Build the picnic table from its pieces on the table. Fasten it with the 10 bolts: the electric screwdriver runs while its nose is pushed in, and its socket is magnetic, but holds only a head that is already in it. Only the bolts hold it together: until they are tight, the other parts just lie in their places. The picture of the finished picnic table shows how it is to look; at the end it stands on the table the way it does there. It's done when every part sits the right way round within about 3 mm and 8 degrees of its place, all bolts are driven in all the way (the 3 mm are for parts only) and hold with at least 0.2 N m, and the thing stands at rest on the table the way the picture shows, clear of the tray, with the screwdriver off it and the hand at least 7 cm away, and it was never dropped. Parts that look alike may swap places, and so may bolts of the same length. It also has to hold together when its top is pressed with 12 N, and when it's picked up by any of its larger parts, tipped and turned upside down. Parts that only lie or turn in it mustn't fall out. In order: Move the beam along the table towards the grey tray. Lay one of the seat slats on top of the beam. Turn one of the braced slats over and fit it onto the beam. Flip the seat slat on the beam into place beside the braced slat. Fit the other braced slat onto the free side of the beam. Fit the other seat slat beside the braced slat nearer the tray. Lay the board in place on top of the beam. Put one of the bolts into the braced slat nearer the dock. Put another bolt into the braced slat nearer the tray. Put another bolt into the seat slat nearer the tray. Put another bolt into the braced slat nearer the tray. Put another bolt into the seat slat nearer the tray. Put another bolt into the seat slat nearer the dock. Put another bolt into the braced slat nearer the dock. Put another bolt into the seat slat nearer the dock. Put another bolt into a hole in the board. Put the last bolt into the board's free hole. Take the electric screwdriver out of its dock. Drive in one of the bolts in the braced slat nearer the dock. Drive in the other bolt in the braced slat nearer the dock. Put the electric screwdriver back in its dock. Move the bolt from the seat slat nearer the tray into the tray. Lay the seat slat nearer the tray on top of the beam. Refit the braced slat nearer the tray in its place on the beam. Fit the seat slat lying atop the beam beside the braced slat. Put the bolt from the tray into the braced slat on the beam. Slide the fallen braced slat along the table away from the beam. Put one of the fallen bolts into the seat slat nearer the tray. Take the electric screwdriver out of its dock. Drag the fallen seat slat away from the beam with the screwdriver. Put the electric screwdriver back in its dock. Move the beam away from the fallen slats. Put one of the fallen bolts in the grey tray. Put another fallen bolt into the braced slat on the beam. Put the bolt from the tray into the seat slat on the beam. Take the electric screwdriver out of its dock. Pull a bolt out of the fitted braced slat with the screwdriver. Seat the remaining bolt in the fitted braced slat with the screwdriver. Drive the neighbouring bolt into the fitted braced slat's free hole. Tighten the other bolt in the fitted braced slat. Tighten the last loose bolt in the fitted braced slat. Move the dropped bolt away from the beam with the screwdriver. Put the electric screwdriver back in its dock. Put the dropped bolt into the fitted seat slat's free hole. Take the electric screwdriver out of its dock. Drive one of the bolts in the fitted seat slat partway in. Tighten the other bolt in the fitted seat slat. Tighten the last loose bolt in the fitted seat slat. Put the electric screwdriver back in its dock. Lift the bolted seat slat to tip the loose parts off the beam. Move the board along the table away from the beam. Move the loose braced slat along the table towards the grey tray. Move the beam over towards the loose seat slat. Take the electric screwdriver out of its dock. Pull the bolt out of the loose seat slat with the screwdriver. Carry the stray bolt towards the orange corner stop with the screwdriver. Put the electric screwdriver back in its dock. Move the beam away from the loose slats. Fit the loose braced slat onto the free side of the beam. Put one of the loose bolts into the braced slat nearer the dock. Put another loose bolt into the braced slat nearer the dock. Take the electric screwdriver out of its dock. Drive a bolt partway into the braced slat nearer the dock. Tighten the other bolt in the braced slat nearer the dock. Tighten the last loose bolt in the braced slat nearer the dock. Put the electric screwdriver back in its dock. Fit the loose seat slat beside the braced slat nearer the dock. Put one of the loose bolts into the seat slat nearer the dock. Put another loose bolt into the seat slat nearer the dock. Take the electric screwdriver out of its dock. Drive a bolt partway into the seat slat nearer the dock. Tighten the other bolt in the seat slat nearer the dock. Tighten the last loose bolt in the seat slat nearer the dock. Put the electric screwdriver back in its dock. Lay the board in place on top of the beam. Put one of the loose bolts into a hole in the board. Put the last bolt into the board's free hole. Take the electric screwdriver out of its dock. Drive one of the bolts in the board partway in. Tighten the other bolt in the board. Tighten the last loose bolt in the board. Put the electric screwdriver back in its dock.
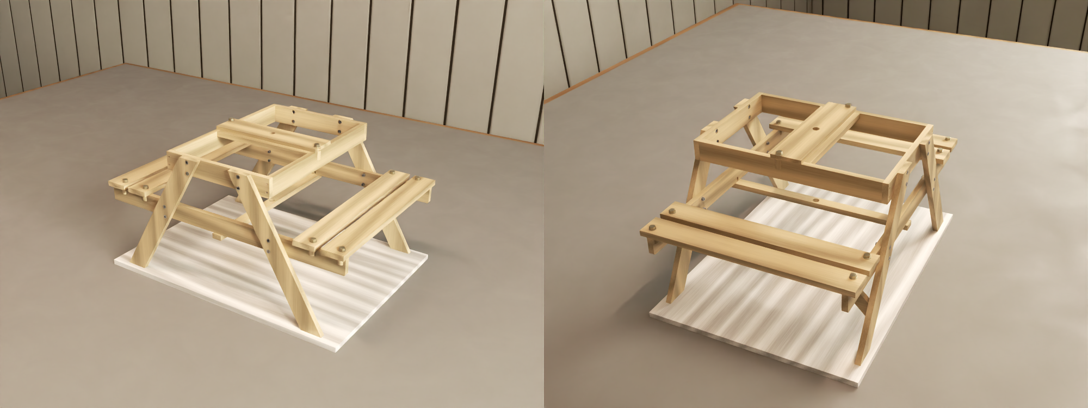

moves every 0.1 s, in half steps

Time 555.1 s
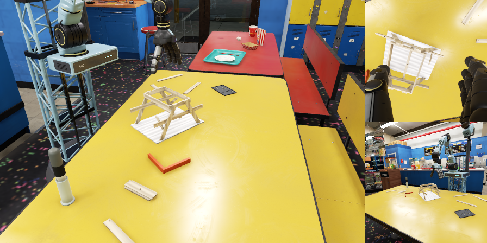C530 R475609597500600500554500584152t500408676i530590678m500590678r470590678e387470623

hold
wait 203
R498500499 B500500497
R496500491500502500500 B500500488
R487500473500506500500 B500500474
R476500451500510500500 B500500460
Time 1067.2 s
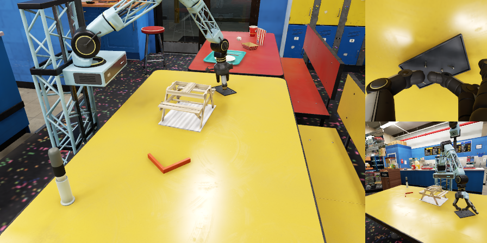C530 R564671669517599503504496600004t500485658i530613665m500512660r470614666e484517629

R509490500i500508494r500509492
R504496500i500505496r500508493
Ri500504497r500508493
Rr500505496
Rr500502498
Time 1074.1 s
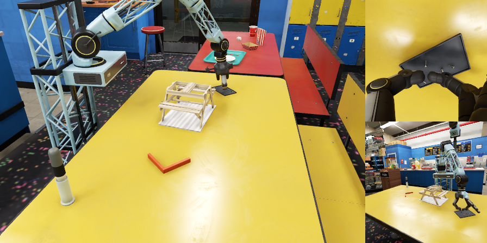C530 R564671669517599503505496600004t500485658i530625657m500513660r470625657e484517629

R493530501
R493530501
R497522501
R500512500
hold
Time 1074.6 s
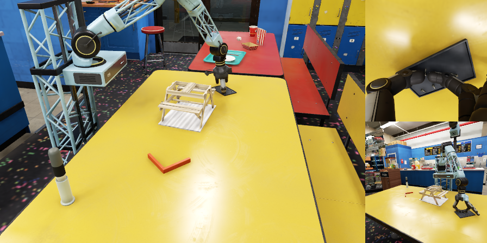C530 R563677669517599503505496600004t500485658i530625657m500513660r470625657e486521631

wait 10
Rt500501500m500498500
Rt500505500m500495500
Rm500495500
Rm500495500
Rt500499500i500499501m500499499r500498501
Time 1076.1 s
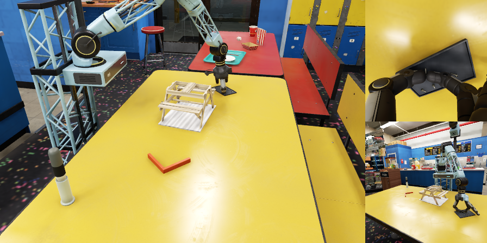C530 R563677669517599503505496600000t500488659i530625657m500510661r470625657e486521631

R500498500t500499499i500497503r500497503
R500494500i500496503r500497503
R498486499t500501499i500496503m500498499r500497503
R498480499r500499501
R498478499i500499501
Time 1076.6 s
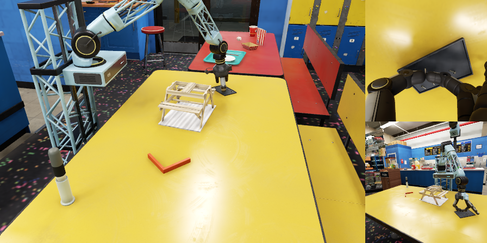C530 R563674669517599503505496600000t500487658i530620661m500510660r470621660e485519630

R498480499
R500488500
hold
hold
hold
hold
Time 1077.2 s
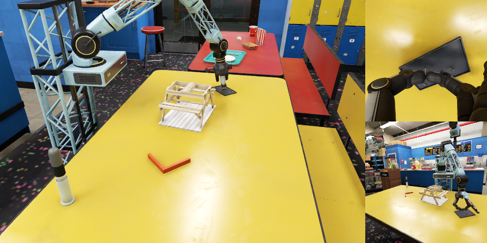C530 R563672669517599503505496600000t500487658i530619661m500510660r470621660e484517630

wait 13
Rm500499500
hold
hold
hold
hold
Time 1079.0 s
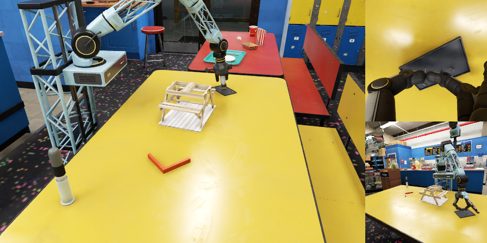C530 R563672669517599503505496600000t500487658i530619661m500510661r470621660e484517630

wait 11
R500498500t500502499m500498499
R498490499499502502500i500497502m500497499r500499501
R496478495501506503500i500495504r500497502
R491456491500512504500i500494505r500496503
R488436484498520508500i500495504m500497498
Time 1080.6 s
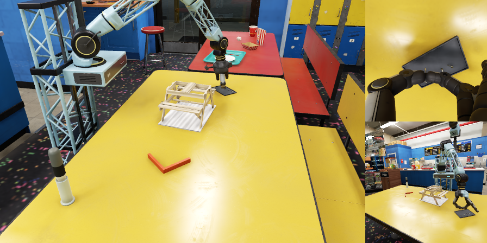C530 R562667668515599502510497599000t500487658i530616664m500510661r470618662e482514629

R479420480499528511500i500496503r500495504
R474412472498534512500i500498501r500495504
R474408468497536514500
R473410470497538514500i500499501r500498501
R471412466498542517500
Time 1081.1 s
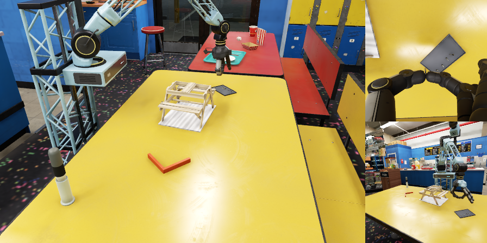C530 R555644661505600497540501592000t500487658i530612667m500510660r470613667e472500625

R468414462497544519500
R465424459494548520500i500500499r500498501
R460436456493554521500i500502499
R456442451492558523500i500501499
R456446447492560523500i500499501
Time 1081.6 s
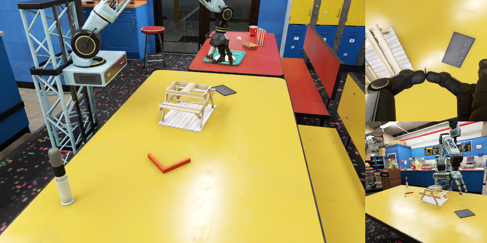C530 R544624650486599495576514564000t500487658i530614666m500510660r470611667e464491622

R454452446491562525500i500502498
R452454445490562527500
R453460443490562527500
R456466442490562527500
R456470442489562528500
